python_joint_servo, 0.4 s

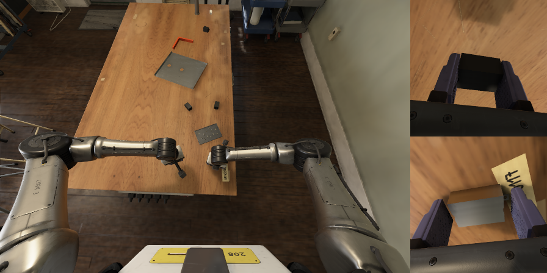R joints 55 25 -104 105 51 -73 104, 351 -61 23, -2 0 -100, -26 -96 0, 75. L joints 66 40 -106 120 58 -73 -71, 358 148 99, 0 0 -100, -38 93 0, 44. Torso joints 415. Base. Head 0 69. Camera 216 0 778, 36 0 -93, 0 -100 0
right.servo_j([0.968, 0.442, -1.810, 1.832, 0.892, -1.280, 1.823])
right.gripper.move(0.075)
left.servo_j([1.156, 0.702, -1.852, 2.086, 1.006, -1.280, -1.236])
left.gripper.move(0.044)
torso.move(0.415)
base.move(0.000, 0.000, 0.000)
head.move(0.002, 1.200)

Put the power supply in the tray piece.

right.servo_j([0.957, 0.434, -1.815, 1.815, 0.873, -1.273, 1.824])
left.gripper.move(0.034)
